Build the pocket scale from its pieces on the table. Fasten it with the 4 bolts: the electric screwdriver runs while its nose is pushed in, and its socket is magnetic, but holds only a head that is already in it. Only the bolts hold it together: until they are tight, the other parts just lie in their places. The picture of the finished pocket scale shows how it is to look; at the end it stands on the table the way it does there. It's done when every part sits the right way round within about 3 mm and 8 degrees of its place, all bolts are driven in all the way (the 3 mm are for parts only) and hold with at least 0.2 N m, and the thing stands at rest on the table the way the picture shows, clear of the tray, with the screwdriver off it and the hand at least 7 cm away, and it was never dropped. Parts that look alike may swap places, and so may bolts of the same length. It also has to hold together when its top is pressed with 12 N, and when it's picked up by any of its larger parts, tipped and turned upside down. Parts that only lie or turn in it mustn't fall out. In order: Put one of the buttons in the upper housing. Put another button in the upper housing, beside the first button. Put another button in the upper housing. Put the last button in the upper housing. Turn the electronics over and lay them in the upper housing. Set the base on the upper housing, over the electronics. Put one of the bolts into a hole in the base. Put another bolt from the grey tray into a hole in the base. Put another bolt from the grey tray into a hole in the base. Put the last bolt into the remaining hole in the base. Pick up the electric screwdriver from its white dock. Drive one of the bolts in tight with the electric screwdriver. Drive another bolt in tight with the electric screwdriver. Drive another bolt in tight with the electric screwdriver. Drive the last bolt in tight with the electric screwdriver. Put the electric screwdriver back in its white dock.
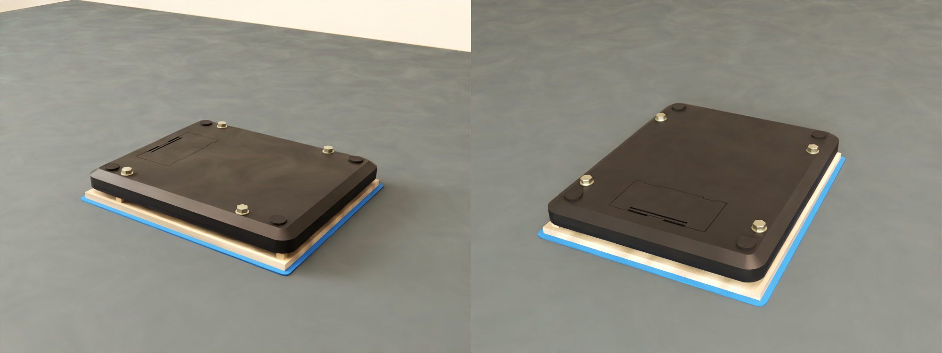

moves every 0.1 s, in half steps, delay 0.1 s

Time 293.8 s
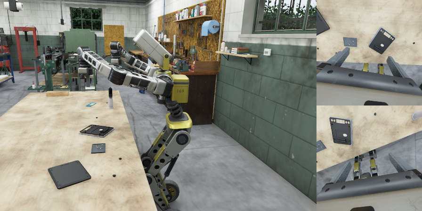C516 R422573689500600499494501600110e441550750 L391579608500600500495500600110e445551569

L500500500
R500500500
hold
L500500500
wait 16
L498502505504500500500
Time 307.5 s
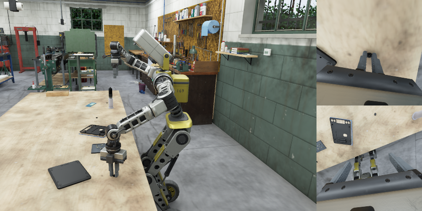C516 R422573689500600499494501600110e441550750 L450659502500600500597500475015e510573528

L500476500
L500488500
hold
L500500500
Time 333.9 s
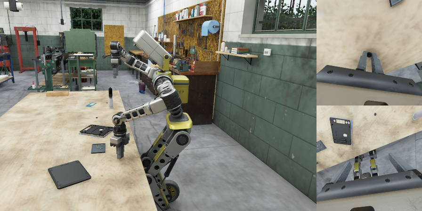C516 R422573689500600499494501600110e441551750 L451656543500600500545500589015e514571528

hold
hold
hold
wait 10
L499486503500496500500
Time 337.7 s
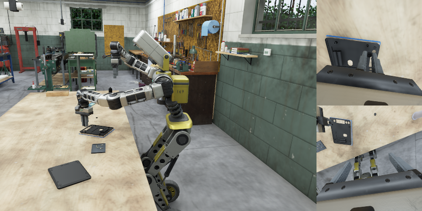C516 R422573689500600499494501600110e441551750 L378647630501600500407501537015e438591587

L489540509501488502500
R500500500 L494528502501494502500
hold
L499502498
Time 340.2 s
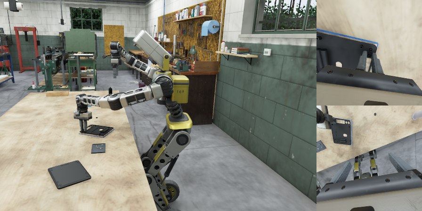C516 R422573689500600499494501600110e441551750 L375656631499600500404499529015e437594595

L501504502499500498500
hold
hold
hold
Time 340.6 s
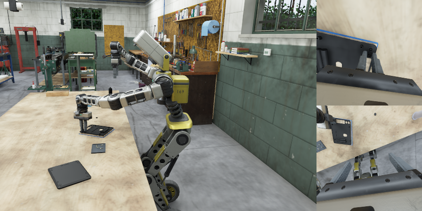C516 R422573689500600499494501600110e441551750 L375656631500600500404500529015e437594595

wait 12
L501504502500500500514
L500504500500500500504
hold
L502502499
L502500499
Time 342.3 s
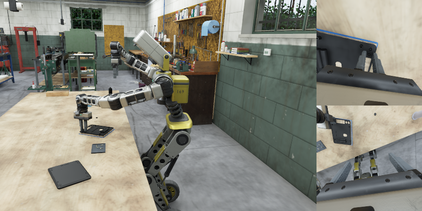C516 R422573689500600499494501600110e441551750 L375656632499600500404499529019e437594595

L502494499
L499490498499500498481
L497490499
L500496500500500500500
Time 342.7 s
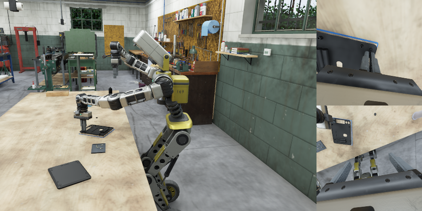C516 R422573689500600499494501600110e441551750 L375655631500600500404500529000e437594595

L500502500
L500508500
L498510501
L498510501
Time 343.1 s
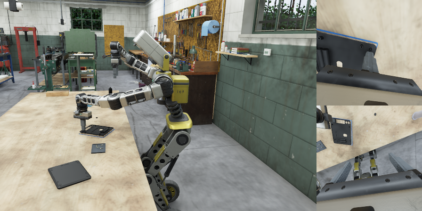C516 R422573689500600499494501600110e441551750 L375655631500600500404500529000e437594595

hold
L500506500
hold
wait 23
L501496497
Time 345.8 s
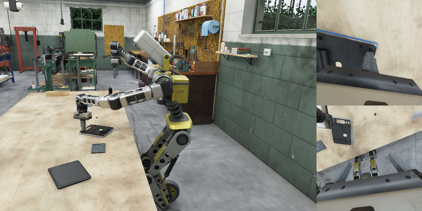C516 R422573689500600499494501600110e441551750 L375656631500600500404500529000e437594596

L504476494
L512454482e501480456
L530446457
L544450432
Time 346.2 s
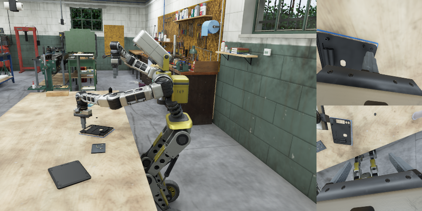C516 R422573689500600499494501600110e441551750 L377649629500600500404500529000e437592592

L550460421
L552466416
L553470413
L552472412e550486410
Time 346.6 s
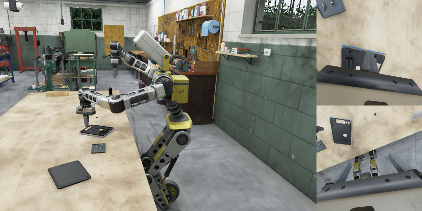C516 R422573689500600499494501600110e441551750 L387641612499600500404500529000e443591570

L549474413
L544476422
L534482441
L522488463
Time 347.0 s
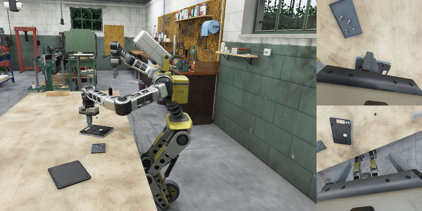C516 R422573689500600499494501600110e441551750 L397635594499600500404500529000e454588553

L508494484
hold
hold
hold
hold
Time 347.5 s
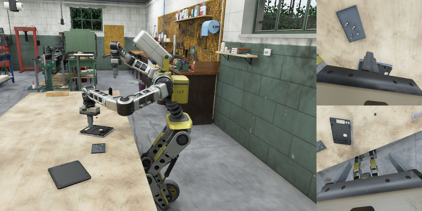C516 R422573689500600499494501600110e441551750 L399634591500600500404500529000e457587550

hold
R501502497497500499500
R504504490494500496500
R507506484489502494500
R508506477484504492500e500506506
R512508471478504489500
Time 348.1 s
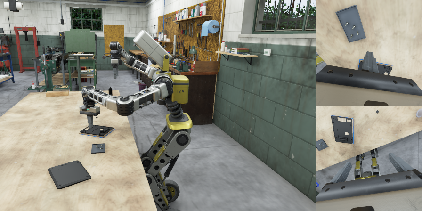C516 R422574687502600495495505600110e441552750 L399634591500600500404500529000e457587550

R515508463475504486500e502512510
R519504457471506482500
R522498452468510479500e503518512
R522494448462512477500
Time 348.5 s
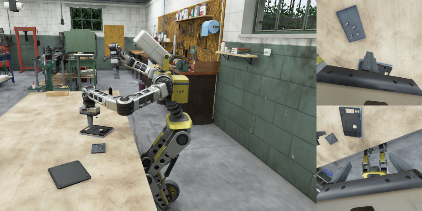C516 R426575679512597477500523597110e441554752 L399634591500600500404500529000e457587550

R523486445458514472500e505522517
R522478443455516469500
R520466444453520465500e508526520
R512456445451524460500
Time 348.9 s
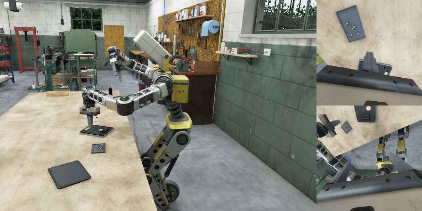C516 R430573669524584452514546588110e442559755 L399634591500600500404500529000e457587550

R503444449451528453500e510528520
R493434455448532448500
R479424465449534445500e515530522
R463420478450536441500 Le500500500
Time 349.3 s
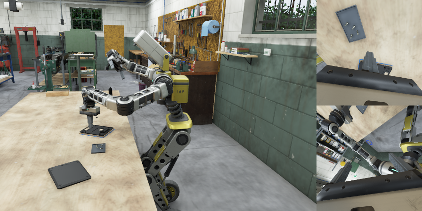C516 R431561657534546418551564557110e444566759 L399634591500600500404500529000e457587550

R442420491450540436500
R422426506450544432500
R403440522451546427500e522534523
R387454540453546422500 Le500500500
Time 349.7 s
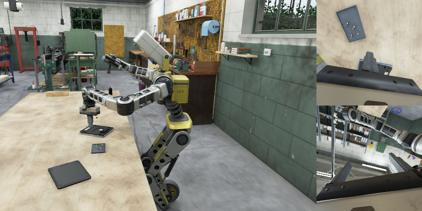C516 R420544654517500401589544515110e447572764 L399634591500600500404500529000e457587550

R378476556454548419500e525528524
R367502570458550418500 Le499508498
R364526584461552416500
R373556597462552414500
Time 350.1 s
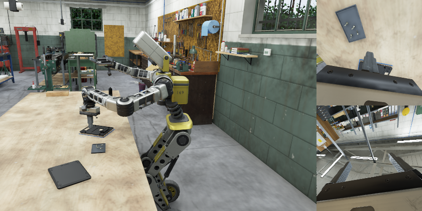C516 R394538665472470409596485476110e452578769 L399634591500600500404500529000e457588550

R384590606464552413500
R398614611467552414500e529524518
R421636612471552414500
R447654613475552413500e531516518
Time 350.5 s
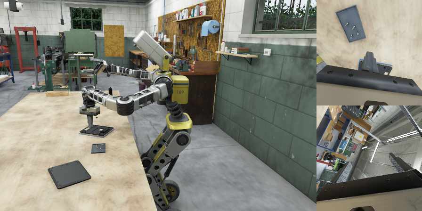C516 R369555687425483436553426459110e459582773 L399634591500600500404500529000e457587550

R476664609478550416500
R500666601484548418500e525512514
R515656589490546422500
R516634565499538429500
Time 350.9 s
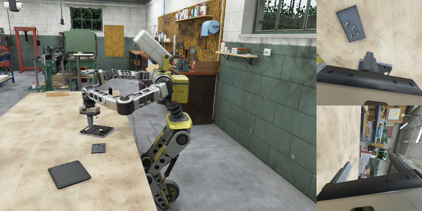C516 R362590711410528466484407466110e465585777 L399634591500600500404500529000e457587550

R512610540506528435500
R513594516509520438500
R514582497507514439500
R516570481504510442500
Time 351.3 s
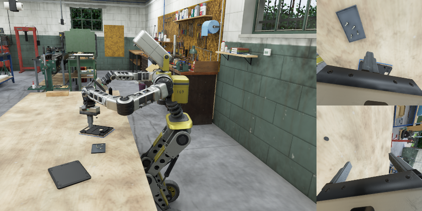C516 R366615720429569486435429474110e460586773 L399634591500600500404500529000e457587550

R517554473504508446500e443494450
R520542470504506453500
R522528469507506458500e452486452
R525520470506504463500
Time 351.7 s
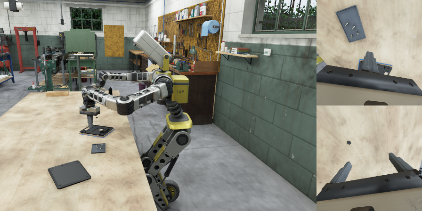C516 R369627715461592492411460477110e448586763 L399634591500600500404500529000e457587550

R522508474505502465500
R523504478505500470500e471484462
R520500481505500476500
R517498484505500481500
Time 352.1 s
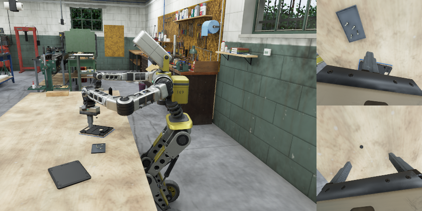C516 R375630709486599497404486478110e440583754 L399634591500600500404500529000e457587550

R514498486504500483500
R511496489502500488500e489488483
R506498493501500493500
R503498497500500496500
